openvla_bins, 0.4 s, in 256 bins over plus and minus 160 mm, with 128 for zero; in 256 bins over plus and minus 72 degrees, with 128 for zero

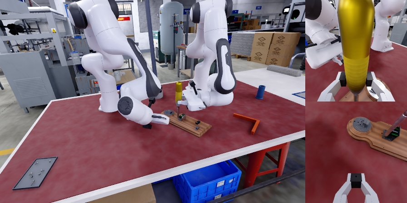R 6 102 825, 39 31 86, 90 7 -43, 0. L 147 -8 852, -100 5 1, -1 -44 90, 34. Camera 519, -6 -90 -44

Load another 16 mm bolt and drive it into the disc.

66 142 91 113 122 126 15 128 128 128 128 128 128 0
